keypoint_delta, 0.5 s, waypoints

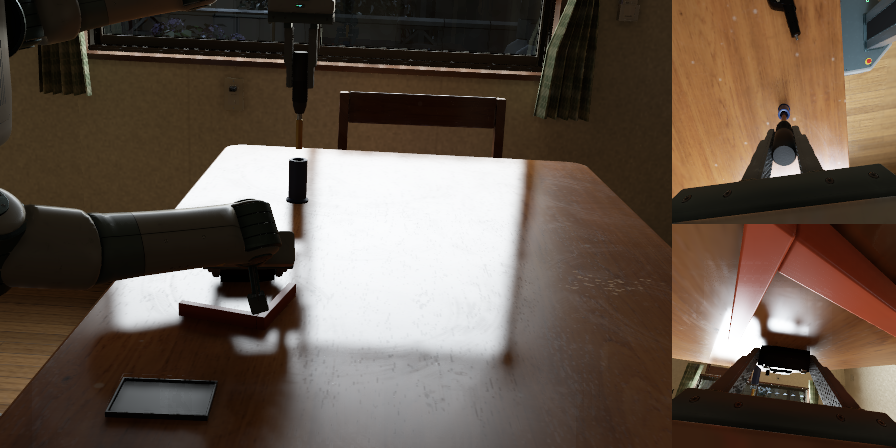R -121 469 1174, -9 53 84, -99 0 -11, 88. L -63 235 1627, 1 100 2, -100 1 7, 31. Base. Camera 490, 1 31 95, 100 -4 0

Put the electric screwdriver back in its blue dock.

R500500501460500496540500506 L500500500510499499490499500 B500500500
